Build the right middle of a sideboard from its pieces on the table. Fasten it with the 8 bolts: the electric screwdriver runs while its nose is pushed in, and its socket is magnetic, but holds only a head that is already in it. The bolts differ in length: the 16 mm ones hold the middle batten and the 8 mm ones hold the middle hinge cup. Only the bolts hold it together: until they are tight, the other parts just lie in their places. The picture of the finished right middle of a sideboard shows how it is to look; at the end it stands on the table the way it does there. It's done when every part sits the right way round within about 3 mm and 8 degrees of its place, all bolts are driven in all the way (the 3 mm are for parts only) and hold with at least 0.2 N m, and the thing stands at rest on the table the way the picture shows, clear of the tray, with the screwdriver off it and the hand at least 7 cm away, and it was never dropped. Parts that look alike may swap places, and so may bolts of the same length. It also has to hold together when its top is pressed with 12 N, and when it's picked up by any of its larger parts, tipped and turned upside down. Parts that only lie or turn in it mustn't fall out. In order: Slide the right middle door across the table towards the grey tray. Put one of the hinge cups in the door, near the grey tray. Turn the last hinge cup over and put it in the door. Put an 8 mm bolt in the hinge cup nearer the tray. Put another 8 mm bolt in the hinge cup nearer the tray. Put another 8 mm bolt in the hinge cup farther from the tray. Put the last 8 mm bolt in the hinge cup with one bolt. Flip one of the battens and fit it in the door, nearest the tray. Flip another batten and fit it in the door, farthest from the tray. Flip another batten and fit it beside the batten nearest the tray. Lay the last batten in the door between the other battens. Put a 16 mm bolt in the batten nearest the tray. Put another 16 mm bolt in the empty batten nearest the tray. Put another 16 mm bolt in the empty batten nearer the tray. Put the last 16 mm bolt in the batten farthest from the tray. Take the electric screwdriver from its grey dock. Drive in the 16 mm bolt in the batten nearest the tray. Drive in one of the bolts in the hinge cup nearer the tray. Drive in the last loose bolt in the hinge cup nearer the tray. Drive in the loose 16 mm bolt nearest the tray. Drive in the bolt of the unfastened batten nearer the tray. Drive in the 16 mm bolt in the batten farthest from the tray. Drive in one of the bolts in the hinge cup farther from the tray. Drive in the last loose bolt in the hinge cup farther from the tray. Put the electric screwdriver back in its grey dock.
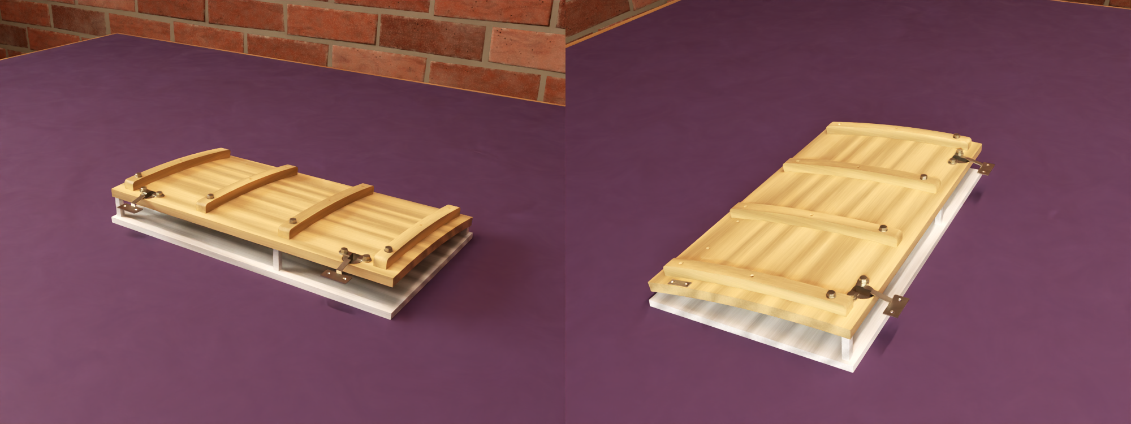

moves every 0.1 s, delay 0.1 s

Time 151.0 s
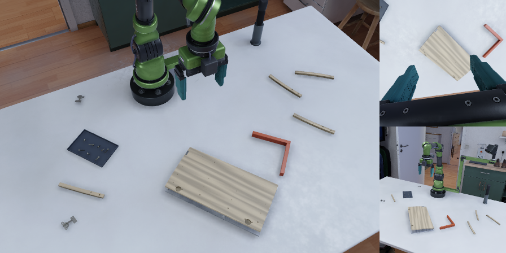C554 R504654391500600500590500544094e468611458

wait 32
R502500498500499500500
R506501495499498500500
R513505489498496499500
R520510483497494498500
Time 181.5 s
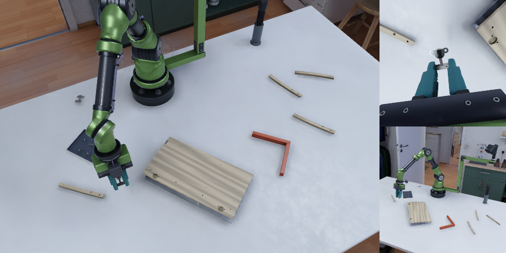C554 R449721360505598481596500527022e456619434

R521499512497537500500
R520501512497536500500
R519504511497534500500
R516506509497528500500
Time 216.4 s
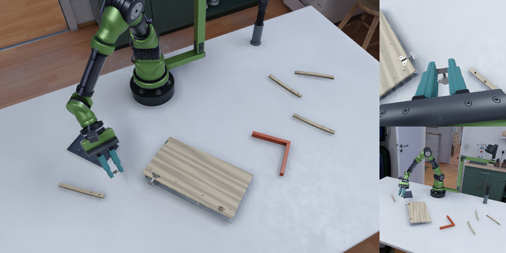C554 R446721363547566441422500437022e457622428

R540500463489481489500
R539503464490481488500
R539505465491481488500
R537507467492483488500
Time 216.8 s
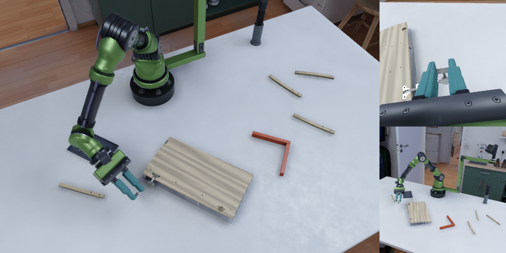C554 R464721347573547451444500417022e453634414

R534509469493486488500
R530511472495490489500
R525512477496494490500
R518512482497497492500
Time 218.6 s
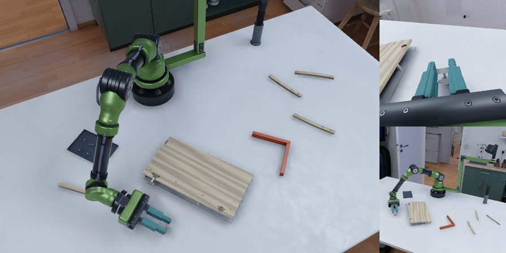C554 R481732331589524461460500408022e449658399

R494504503
R492505503501501502500
R492505503502501504500
R492505503503500507507
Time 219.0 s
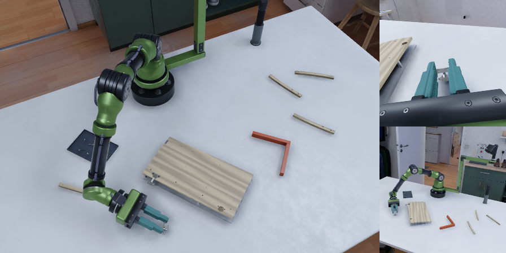C554 R478733332589525461459500409023e448658400

R494505503504500511500
R495505503505500513500
R496504502506500513500
R496504502506500513500
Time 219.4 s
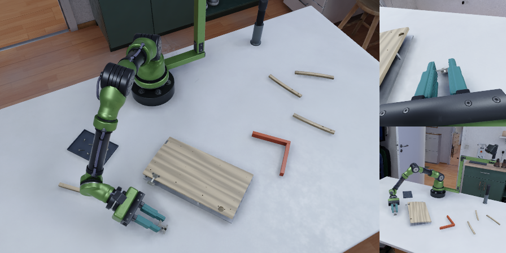C554 R475734333583541463459500409023e453653401

R497504501506500513500
R497504501506500513500
R498504501505500513500
R498504501505500513500
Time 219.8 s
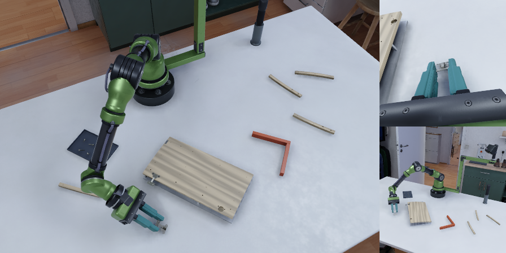C554 R474736334574559467459500409023e460649403

R499503501506500513500
R499503501506500514500
R499503500506500513500
R499503500506500513500
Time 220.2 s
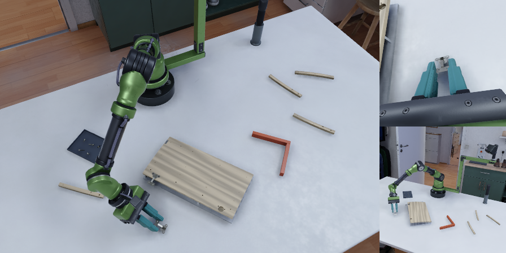C554 R473737334560576473459500409023e468646405

R499504500505500513500
R500504500505500513500
R500504500506500513500
R500503501506500513500
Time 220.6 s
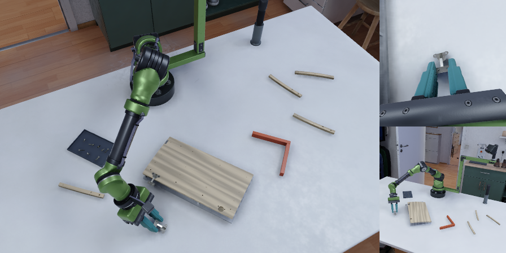C554 R473738334543588481459500409022e476647406

R499503501505499513500
R499504501505499512500
R499504500506500512500
R500503500506500513500
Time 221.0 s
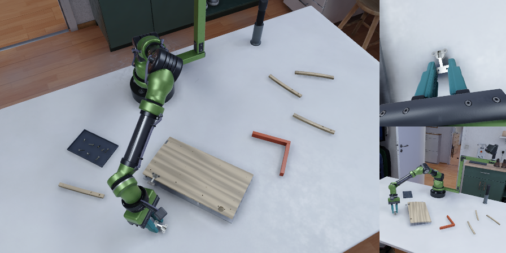C554 R472740335525596489460500408022e484651406

R500503500505500513500
R499503501505500513507
R499502500505500511507
R500501500503500508500
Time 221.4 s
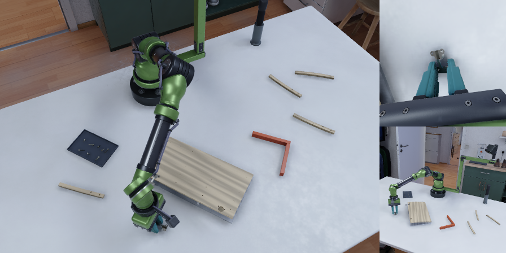C554 R472741335506600497460500409020e490656405

R500500500499500499500
R500499500498500496497
hold
R501500500500500500497
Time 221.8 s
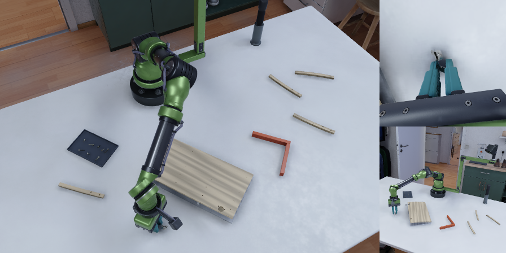C554 R472741335505600497460500409014e490655406

hold
R500501500500500500497
hold
R499500500500500500497
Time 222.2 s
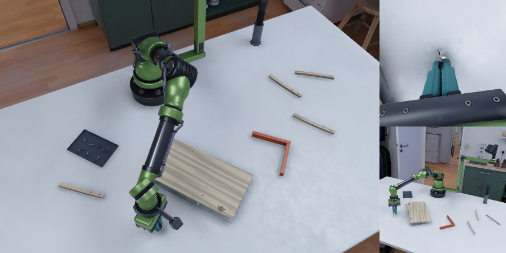C554 R472741335505600497460500409006e490655406

hold
R500499500500500500540
R501498500500500500540
R501494500500500500540
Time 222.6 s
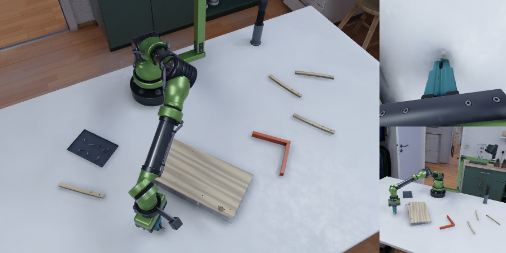C554 R472741335505600497460500409003e490655406

R500489500500500500540
R500486501501500500540
R499484501501500501534
R498485501501500502524
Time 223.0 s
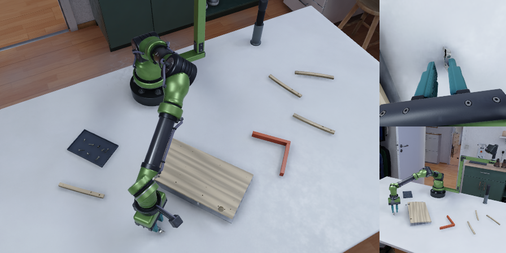C554 R472736335504600498460500409037e490653407

R498490500501500503500
R499495500501500502513
R499500500501500501500
R499503500501500501500
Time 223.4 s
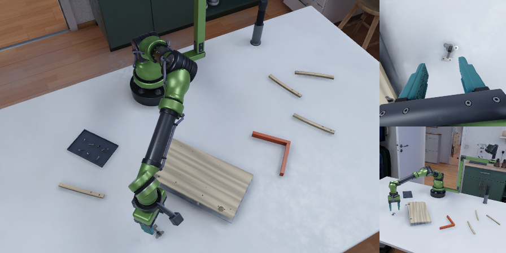C554 R471732335501600499460500409056e490652407

hold
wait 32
R500500500500500500497
R499501499500502500500
R499503499500506500500
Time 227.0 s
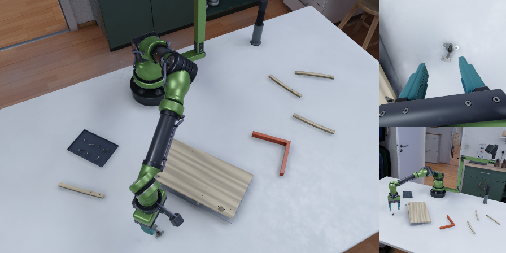C554 R471733335501600500459500409056e490653407

R499505499500510500500
R499506499500512500497
R498507499500513500500
R498508499500514500497
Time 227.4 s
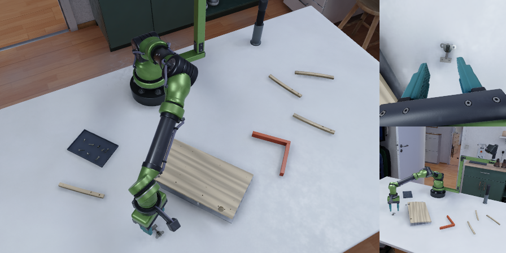C554 R470735335501600500445501416050e491656406

R498508498500514500500
R499507498500514500497
R499508499500512500500
R499509500500508500497
